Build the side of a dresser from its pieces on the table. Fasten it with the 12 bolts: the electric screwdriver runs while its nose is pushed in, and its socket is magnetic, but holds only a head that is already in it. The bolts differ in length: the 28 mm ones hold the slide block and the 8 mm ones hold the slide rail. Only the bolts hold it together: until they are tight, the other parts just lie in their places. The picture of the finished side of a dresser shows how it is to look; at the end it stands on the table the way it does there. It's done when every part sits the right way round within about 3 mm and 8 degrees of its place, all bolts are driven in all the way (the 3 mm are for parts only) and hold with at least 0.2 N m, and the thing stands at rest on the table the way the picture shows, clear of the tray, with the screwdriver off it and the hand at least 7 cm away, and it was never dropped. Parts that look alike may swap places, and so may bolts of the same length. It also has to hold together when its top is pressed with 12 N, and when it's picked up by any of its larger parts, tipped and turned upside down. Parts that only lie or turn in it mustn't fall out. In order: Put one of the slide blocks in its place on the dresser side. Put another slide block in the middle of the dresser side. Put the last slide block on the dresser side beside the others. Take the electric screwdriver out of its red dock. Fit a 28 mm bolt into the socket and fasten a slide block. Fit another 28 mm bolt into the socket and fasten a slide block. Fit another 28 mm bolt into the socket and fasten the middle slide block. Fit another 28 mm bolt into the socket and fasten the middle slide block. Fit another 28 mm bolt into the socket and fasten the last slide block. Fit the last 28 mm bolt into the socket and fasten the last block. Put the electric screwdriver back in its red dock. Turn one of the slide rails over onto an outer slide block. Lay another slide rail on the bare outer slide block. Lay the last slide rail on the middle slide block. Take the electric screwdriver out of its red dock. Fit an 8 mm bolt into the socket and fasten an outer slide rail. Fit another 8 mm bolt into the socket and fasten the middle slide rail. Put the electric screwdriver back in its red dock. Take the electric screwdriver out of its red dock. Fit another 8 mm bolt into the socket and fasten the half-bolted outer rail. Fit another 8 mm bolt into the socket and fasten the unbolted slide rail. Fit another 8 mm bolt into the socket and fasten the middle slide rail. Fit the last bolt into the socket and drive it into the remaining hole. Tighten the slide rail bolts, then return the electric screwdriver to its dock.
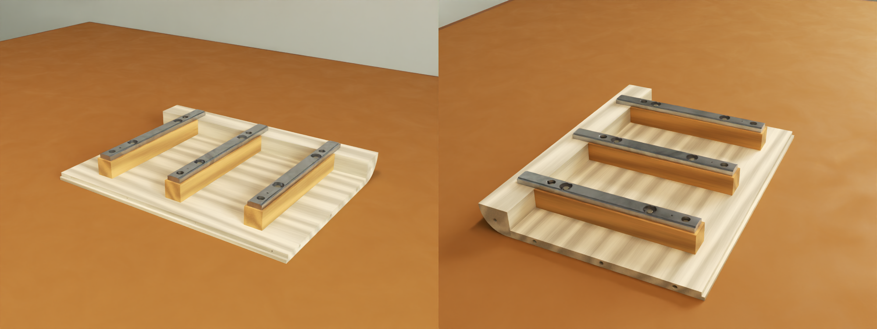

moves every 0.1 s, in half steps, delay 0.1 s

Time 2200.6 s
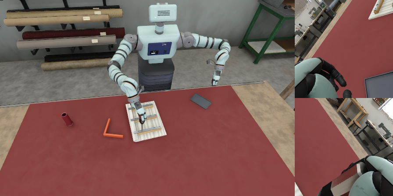C549 R497693381505600500548498412025t507520604i518559606m503556605e449667464 L624705464500600500520500598002t515471591i515449591m506464563e661674552

hold
Rt503523493
hold
hold
hold
hold
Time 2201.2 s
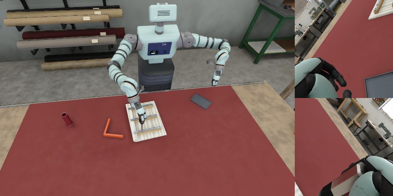C549 R497693381505600500548498412025t506520604i518558606m503556605e449667464 L624705464500600500520500598002t515471591i515449591m506464563e661674552

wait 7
Rt503523493
hold
hold
Ri499484495
hold
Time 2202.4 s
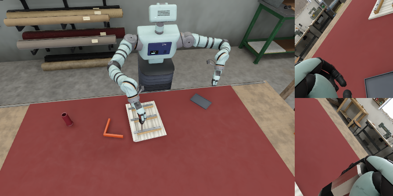C549 R497693381505600500548498412025t505520603i518558606m503556605e449667464 L624705464500600500520500598002t515471591i515449591m506464563e661674552

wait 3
Rt505522494
hold
hold
Rt506523493
hold
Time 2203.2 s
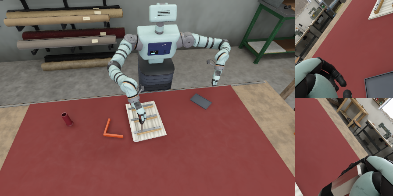C549 R497693381505600500548498412025t505520604i518558606m503556605e449667464 L624705464500600500520500598002t515471591i515449591m506464563e661674552

hold
hold
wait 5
Ri499484495
hold
hold
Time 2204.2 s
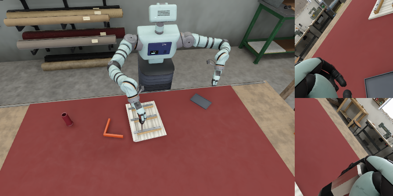C549 R497693381505600500548498412025t505520604i519558606m503556605e449667464 L624705464500600500520500598002t515471591i515449591m506464563e661674552

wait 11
Rt506523493
hold
hold
hold
hold
hold
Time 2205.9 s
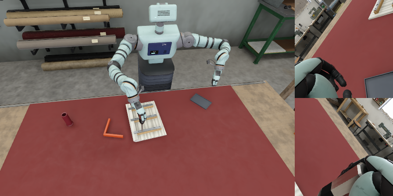C549 R497693381505600500548498412025t506520604i519558606m503556605e449667464 L624705464500600500520500598002t515471591i515449591m506464563e661674552

hold
hold
hold
hold
hold
hold
hold
hold
hold
hold
hold
hold
hold
hold
hold
hold
hold
hold
hold
hold
hold
hold
hold
hold
Rt506523493
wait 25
Rm501492496
Rt505523493
hold
hold
hold
hold
hold
hold
hold
hold
hold
hold
hold
hold
hold
hold
hold
hold
R498496505
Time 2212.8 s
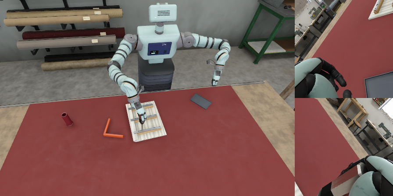C549 R497693381505600500548498412025t506520604i519558606m503556605e449667464 L624705464500600500520500598002t515471591i515449591m506464563e661674552

R494500508
R493504510
R493508515
R493510516
R492508512m500492497
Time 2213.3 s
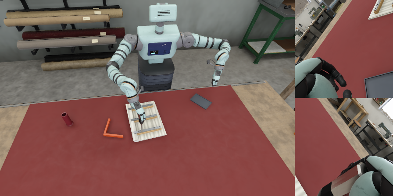C549 R496696383505600500548498412025t506520604i519558606m503556605e446669465 L624705464500600500520500598002t515471591i515449591m506464563e661674552

R494506508
R497502507
R498498505m501492497
R498496504
hold
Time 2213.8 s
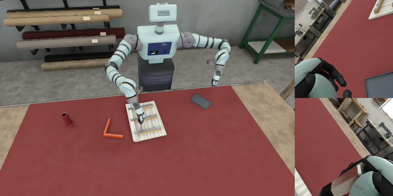C549 R495698384505600500548498412025t506520604i519558606m503556605e443671466 L624705464500600500520500598002t515471591i515449591m506464563e661674552

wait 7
R499496502
R499498502
hold
R501496503
R498496504
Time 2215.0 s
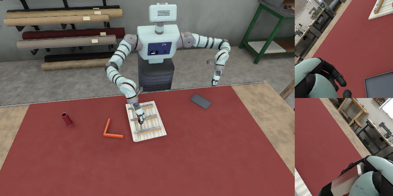C549 R495698384505600500548498412025t506520604i519558606m503556605e444671465 L624705464500600500520500598002t515471591i515449591m506464563e661674552

R498496504
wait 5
Rt505521494i498486495m501493497
R498494505503500499500t505519495i499487496
R497492507505500498500t505518495
R499492506505500498500i499488497m500494498
